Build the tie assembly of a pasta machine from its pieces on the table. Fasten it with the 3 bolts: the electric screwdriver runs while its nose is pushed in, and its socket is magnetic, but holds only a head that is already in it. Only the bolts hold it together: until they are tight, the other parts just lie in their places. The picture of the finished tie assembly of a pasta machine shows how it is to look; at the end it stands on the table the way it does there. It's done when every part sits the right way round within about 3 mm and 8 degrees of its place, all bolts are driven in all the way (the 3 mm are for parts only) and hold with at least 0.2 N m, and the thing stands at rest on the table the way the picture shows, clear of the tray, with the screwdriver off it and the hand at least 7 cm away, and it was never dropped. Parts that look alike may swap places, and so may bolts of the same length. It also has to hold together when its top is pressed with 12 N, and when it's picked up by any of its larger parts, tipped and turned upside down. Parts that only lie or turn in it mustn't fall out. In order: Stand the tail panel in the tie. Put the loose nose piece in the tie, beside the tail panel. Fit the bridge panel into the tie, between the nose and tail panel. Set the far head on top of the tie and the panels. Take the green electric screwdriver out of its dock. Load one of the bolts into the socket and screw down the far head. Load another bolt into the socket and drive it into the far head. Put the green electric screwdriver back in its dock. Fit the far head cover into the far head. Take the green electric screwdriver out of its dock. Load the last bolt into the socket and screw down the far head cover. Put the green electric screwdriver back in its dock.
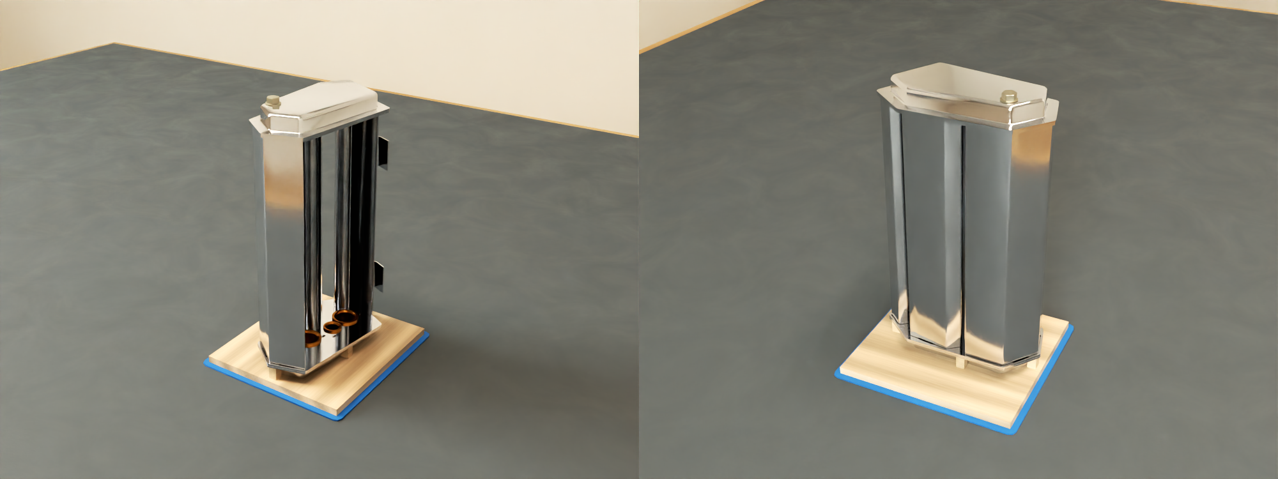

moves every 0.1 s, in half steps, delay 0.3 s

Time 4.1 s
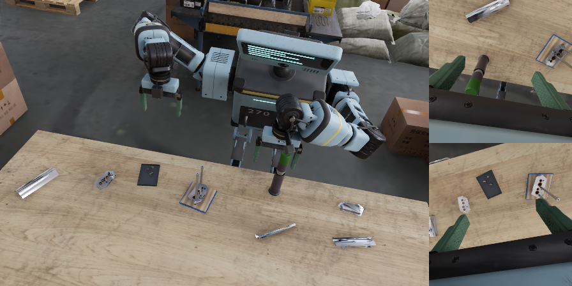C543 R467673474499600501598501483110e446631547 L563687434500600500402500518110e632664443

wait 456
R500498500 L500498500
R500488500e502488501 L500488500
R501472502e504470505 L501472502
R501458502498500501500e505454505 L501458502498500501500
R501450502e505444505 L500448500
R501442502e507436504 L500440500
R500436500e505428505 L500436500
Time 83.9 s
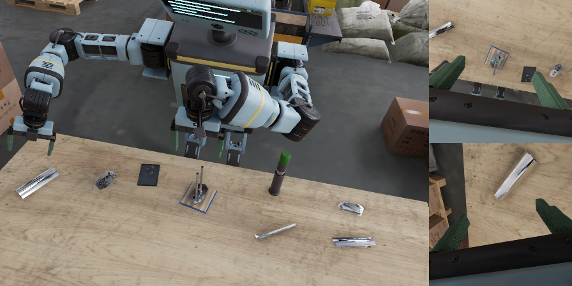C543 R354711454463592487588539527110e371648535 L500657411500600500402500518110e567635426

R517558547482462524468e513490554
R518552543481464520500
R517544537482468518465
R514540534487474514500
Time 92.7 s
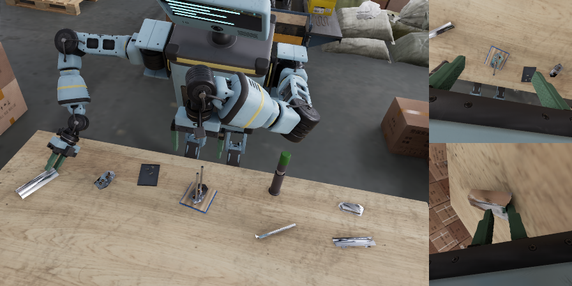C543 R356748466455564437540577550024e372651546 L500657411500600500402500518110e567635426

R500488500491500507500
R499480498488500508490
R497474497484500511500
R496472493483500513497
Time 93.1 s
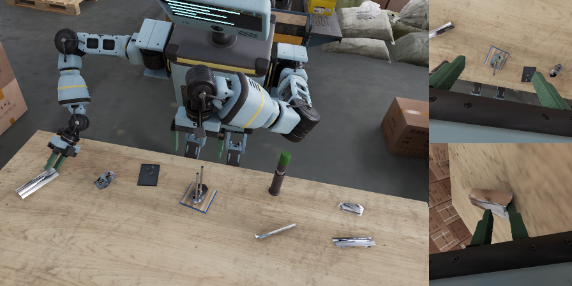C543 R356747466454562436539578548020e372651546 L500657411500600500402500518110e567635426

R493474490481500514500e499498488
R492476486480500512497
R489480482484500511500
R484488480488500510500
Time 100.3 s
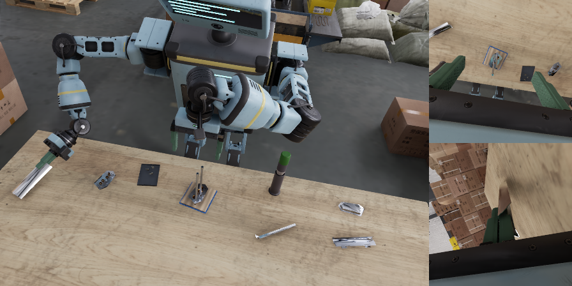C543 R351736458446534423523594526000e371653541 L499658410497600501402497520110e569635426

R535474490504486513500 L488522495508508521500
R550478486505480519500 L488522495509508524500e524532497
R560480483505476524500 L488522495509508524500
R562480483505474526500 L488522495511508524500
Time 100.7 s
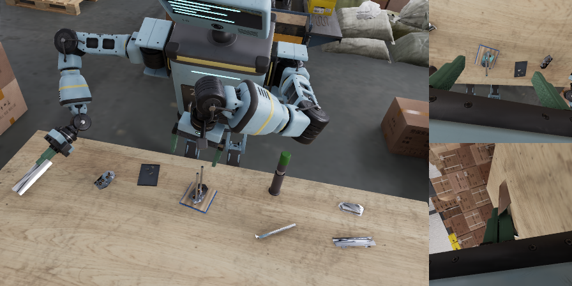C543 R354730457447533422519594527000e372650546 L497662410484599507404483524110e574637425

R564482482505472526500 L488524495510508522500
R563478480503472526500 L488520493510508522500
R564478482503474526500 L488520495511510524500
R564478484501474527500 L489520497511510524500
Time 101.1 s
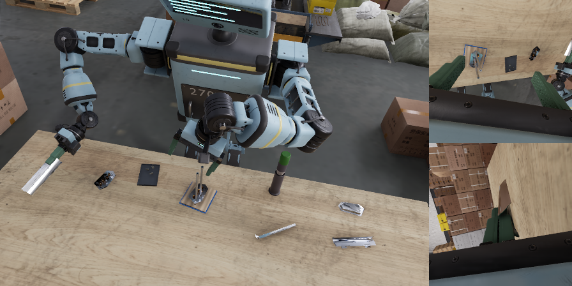C543 R366726454456528415497594533000e372650546 L495667409467593516411464528110e579645425

R564478484497474526500 L489520497512508521500
R564478482497474526500 L489518497512508521500
R564480482497474526500 L489520497512508521500
R565480482497474526500 L491520496512508521500
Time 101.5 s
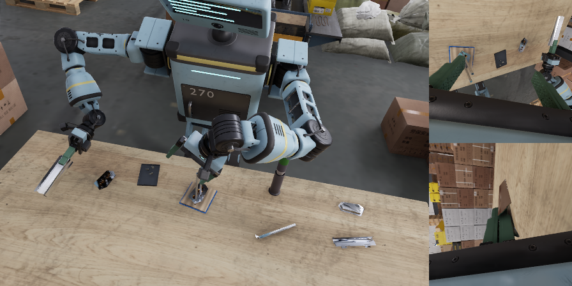C543 R380721450469523408472590532000e372650545 L492671407453585526421447531110e581654425

R564478482494474524500 L491520496514510521500
R564476484492474525500 L491518496514510521500
R564478484491472526500 L491520496514508521500
R566480484490472524500 L491518496514508521500
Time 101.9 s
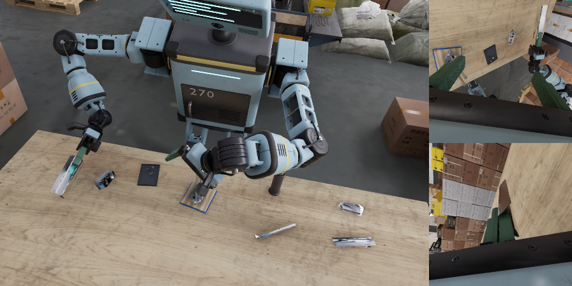C543 R394716446484516403449583522000e372651543 L490676407442573537433432529110e581662427

R567478485490474524500 L491518496514510521494
R567478485488474524500 L490518494514510521500
R565478486488474522500 L492520494516508518489
R565478486485474521500 L493518496516508518500
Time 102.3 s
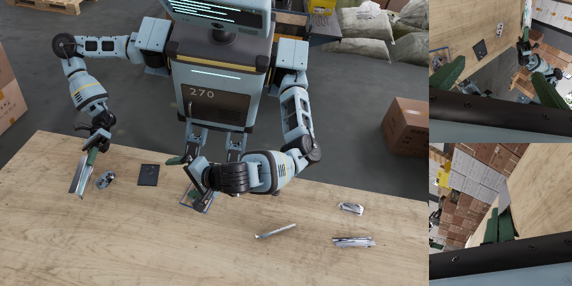C543 R408711442502509400431572505000e371653539 L488680406434558548447419525110e579669428

R565478486483474519500 L493518498516508518491
R565480486483474519500 L493516496515508517500
R565480488483474519500 L493514496512508513493
R565478488483474519500 L495512497511506511500
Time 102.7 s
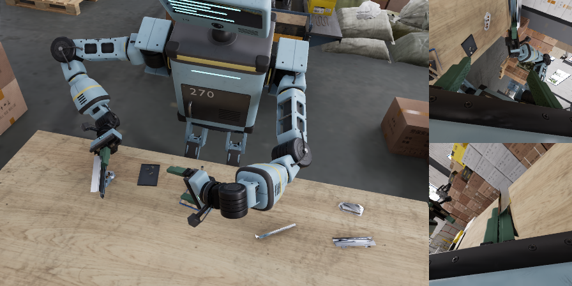C543 R423706439521501402421559484000e371655535 L486684405431541559462409518093e573674430

R566478490482474518500e502508462 L498510499509504510496
R566478490480474516500 L498508499507504509500
R566478490477472515500 L498504499506504507500
R564478490479474514500 L498500499504502505500
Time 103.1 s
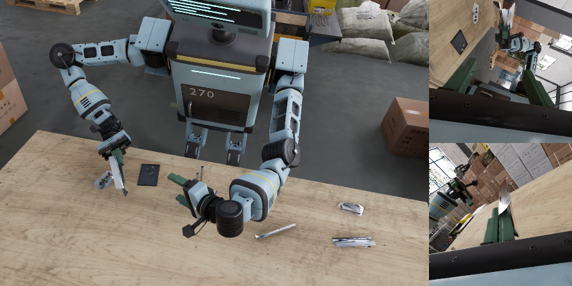C543 R437702436540493409419543461000e372658529 L484687404430527567473404510077e565675431

R556480491481478514500 L498504499503500503496
R546484493484482511500 L498504499503500503500
R534488495490486507500
R526492495491490505500 L500500500500502500500
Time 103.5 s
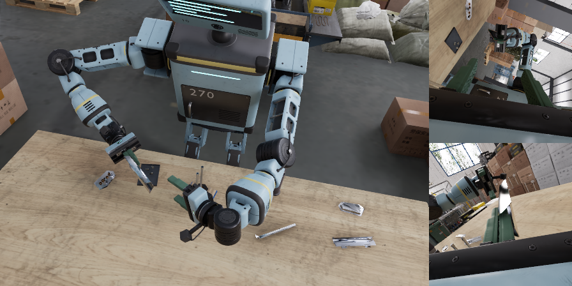C543 R452697434559486421425525439000e373660519 L484688404431520569479402507073e561675431

R516496498494494502500
hold
hold
R500500500
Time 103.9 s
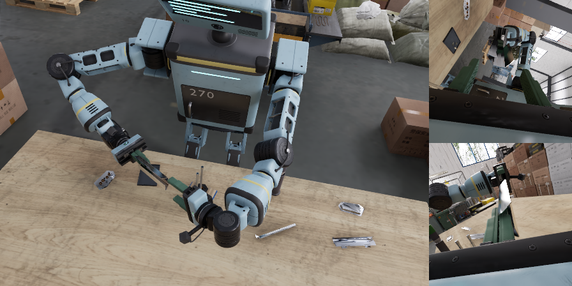C543 R460694432569482429431514429000e374661513 L484689403431518570480402505069e559674432

hold
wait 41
L493502506502500499500
L485504515
L475506524502500499500
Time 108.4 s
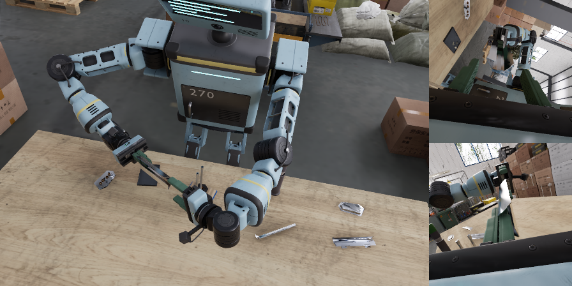C543 R461694432569482430431514428000e374662513 L484689403431518570480402506069e559674432

L473508528502498499500
L469510531
L467510532
L471506529
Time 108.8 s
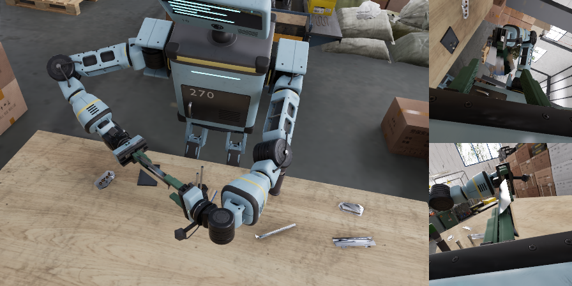C543 R461694432569482430431514428000e374662513 L480690407431517570480402504069e559676433

L477504523
L483502515
L489504511
hold
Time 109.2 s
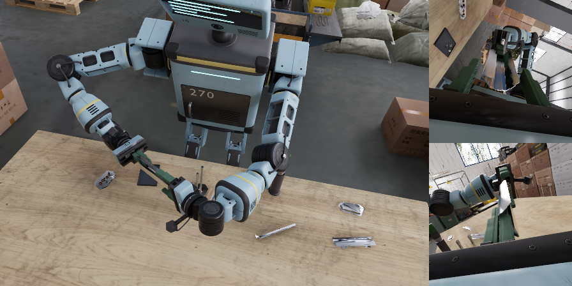C543 R461694432569482430431514428000e374662513 L473691414431517570480402504069e559682435

L497502503
hold
hold
hold
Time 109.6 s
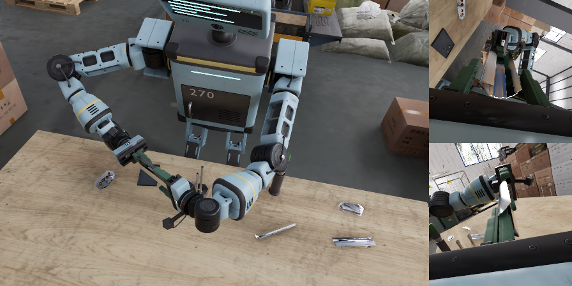C543 R461694432569482430431514428000e374662513 L471692416431517570480402504069e559684436

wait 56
L500500500500500500491
hold
hold
L500500500500500500491
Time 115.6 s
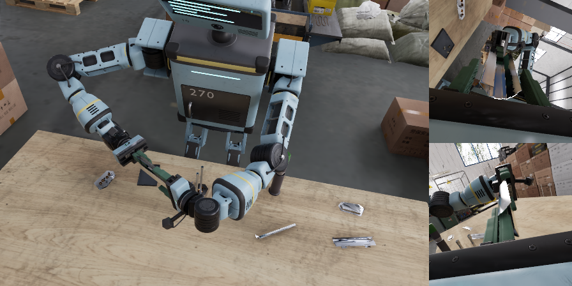C543 R461694432569482430431514428000e374662513 L471692416431517570480402504069e559684436

hold
L501500502500500500491
R500498500
L500500500
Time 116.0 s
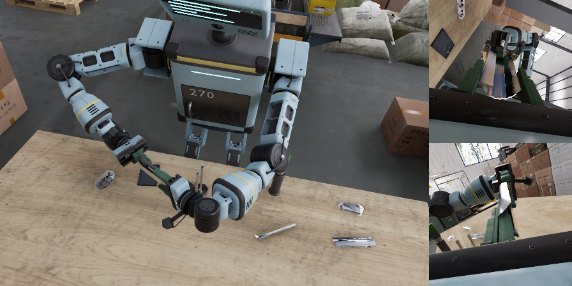C543 R461694432569482430431514429000e374662513 L471692416431517570480402504054e559684436

hold
hold
hold
hold
hold
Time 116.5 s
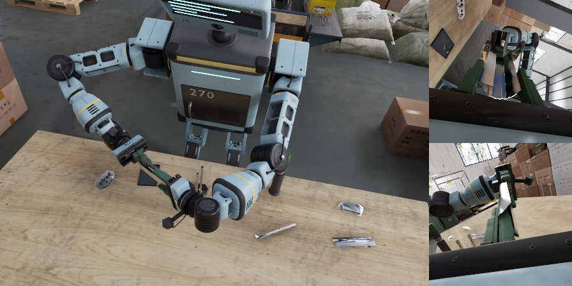C543 R461694432569482430431514428000e374662513 L471692416431517570480402504054e559684436

hold
hold
hold
hold
R500500500500500500514
R500500500500500500510
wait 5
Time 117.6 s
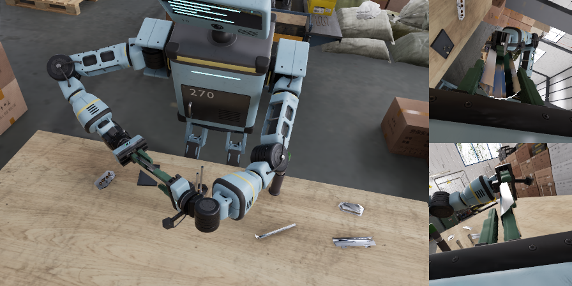C543 R461694432569482430431514428010e374662513 L471692416430517570480402504054e559684436

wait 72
R497500503
R485502515
R473506528
R461510538
R459512540
R466510534498498501500
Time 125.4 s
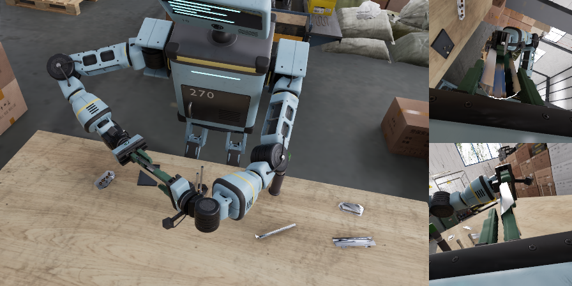C543 R460695434569482430431514429011e374661514 L471692416430517570480402504054e559684436

R476506525 L502498501
R487504514 L505490505497502497500
R497500503 L507482509494504493500
L508476512492504494500
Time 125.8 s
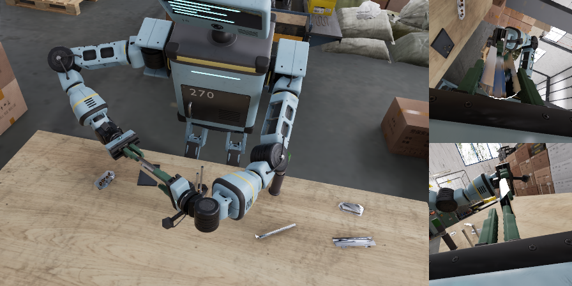C543 R451697442570482430432513428011e372658524 L471692416431517570480402504054e559684436

L513472515492504492500e526488489
L516462520489504489500
L520452526483506484500
L525442530478510481500
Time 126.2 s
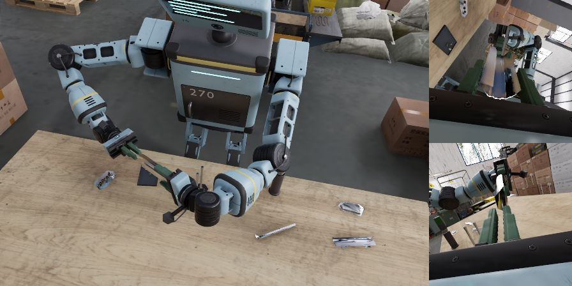C543 R450697443570482431432513428011e371658526 L472689418433523571476403509054e561683435

L530436533475510478500
L531448537475510476500
L531466537473510478500
L533480534473512478500
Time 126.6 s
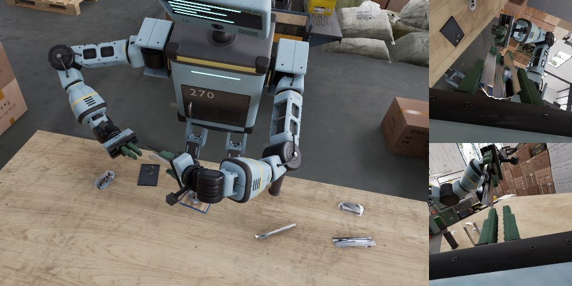C543 R450697443570482431432513428011e372658526 L477678423440539569466409522054e568677431

L533488534471512479500
L533494534471510479500
L533498534471510479500
L530504533472510481500
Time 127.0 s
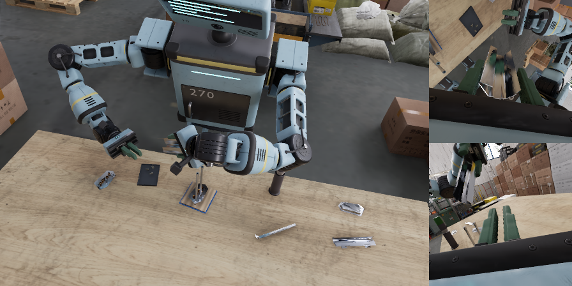C543 R450697443570482431432513428011e372658526 L484670431454563563453423543054e572667428

L532510533470510481500e511466495
L532512533470512481500e515454494
L532512533470512481500e515444494
L532514533470510483500
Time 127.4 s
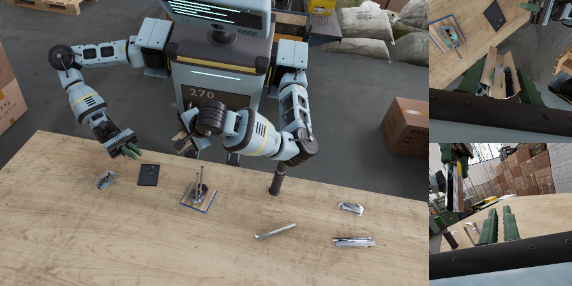C543 R450697443570482431432513428011e372658526 L491670439470582549447443563054e574660426

L531514531468510484500e504460499
R500500500 L531518531468510484500e502444499
L528518527471510485500
L523514523476508488500
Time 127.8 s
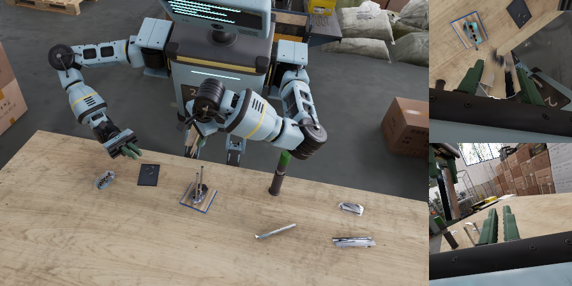C543 R450697443570482431432513428011e372658526 L498673446485594529446467578054e577650425

L518508518481506491500e492474502
L514508513488504493500e497472503
L508504508493504496500
L504502505496502499500e501478502
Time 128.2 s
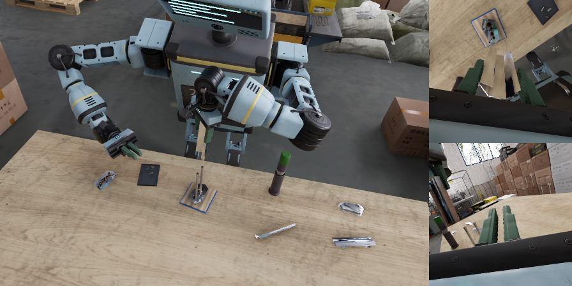C543 R450697443570482431432513428011e371658526 L504677451496599510450489586054e577641425

Re499496496 L501500502498500499500
hold
L500498500
hold
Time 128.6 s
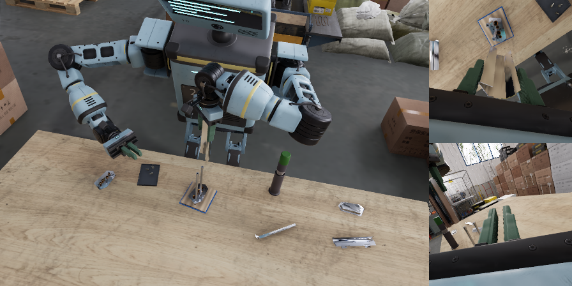C543 R450697443570482431432513428011e371658526 L506678454500600500452500588054e576636425

hold
hold
hold
hold
hold
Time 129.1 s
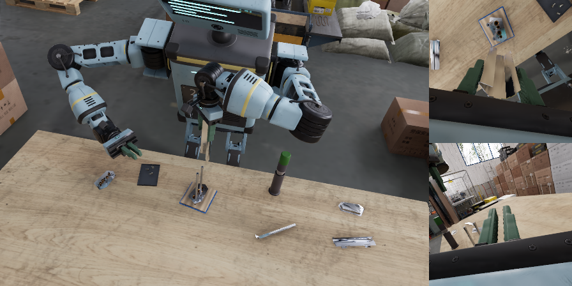C543 R450697443570482431432513428011e371657525 L506678454501600500452500588054e576635425

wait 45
L500500500
L503510503
L506524507499500498500
L505536505
L501546502e504520499
L500560500
L500568500
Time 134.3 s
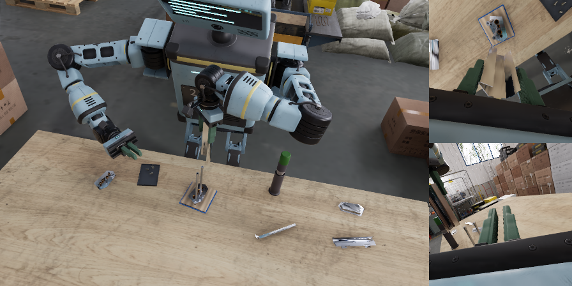C543 R450697443570482431432513428011e371657525 L507682455502600500452501588054e576636425

L500574500
L500570500
L502560499
L500546500
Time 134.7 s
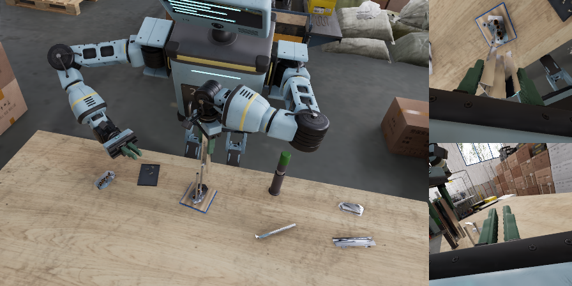C543 R450697443570482431432513428011e372657525 L507695455502600500452501588054e577643425

L500536500
L501528502
L502526501
L500524500
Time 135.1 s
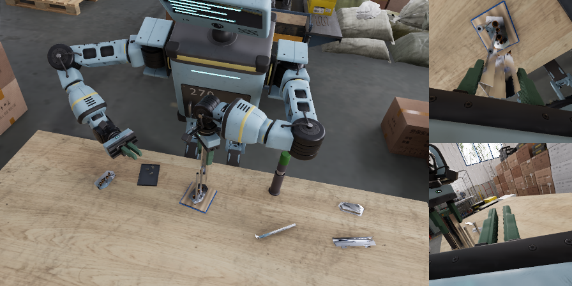C543 R450697443570482431432513428011e372657525 L507708455502600500452501588054e577651425

L500524500
L500524500
L500522500e500506500
L500518500
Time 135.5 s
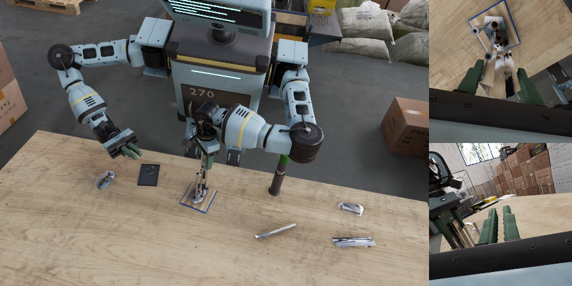C543 R450697443570482431432513428011e372657525 L507714455502600500452501588054e577655425

L499512498
L499510498
L500508500
L501506502
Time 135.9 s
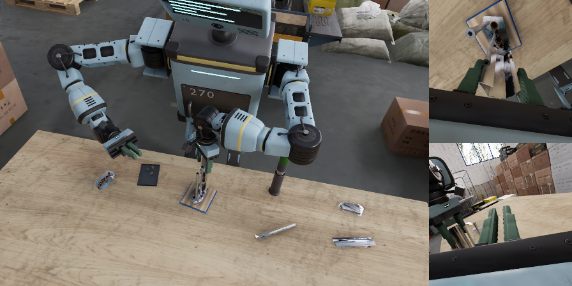C543 R450697443570482431432513428011e372657525 L507718455502600500452501588054e577657426

hold
L498504501
hold
L500504500
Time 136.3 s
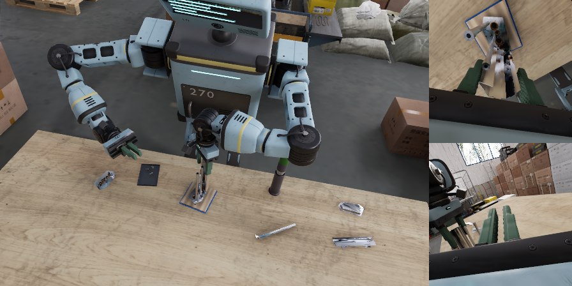C543 R450697443570482431432513428011e372657525 L507720455502600500452501588054e577658426

hold
L500502500
L500502500
hold
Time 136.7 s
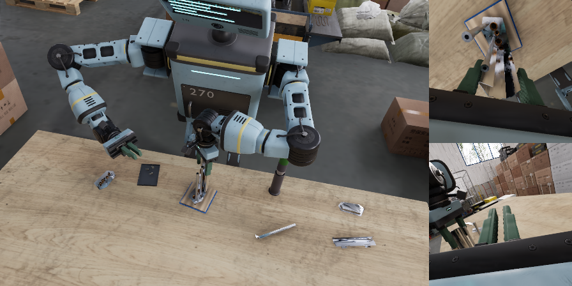C543 R450697443570482431432513428011e372657525 L507721455502600500452501588054e577659426

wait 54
L499502498
L498502494502498499500
hold
L498502494500498500500
hold
L500502500
L503502503498502501500
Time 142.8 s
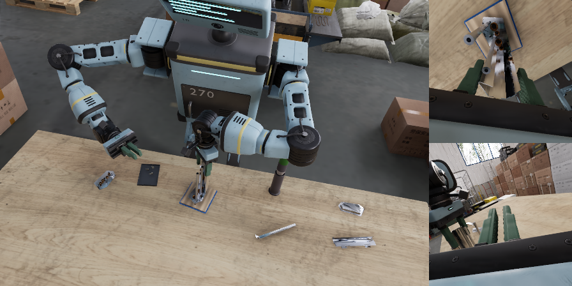C543 R450697443570482431432513428011e372657525 L507721454502600502451500587054e577659426

hold
L502502501500502500500
L500502500
L498502501
